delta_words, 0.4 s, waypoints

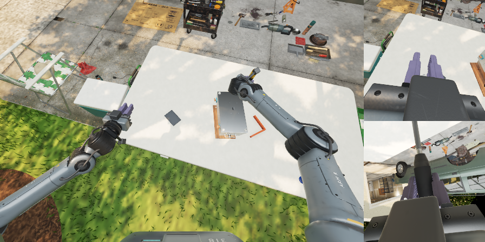R 391 670 516, 61 54 58, -69 0 73, 30. L -246 571 291, 17 42 89, 98 0 -18, 18. Base. Head 0 69. Camera 1759, 0 93 36, 100 0 0

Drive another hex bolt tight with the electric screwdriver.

R down 6 near 1 tipaway 0 close 30 L near 1 tipaway 0 E500500
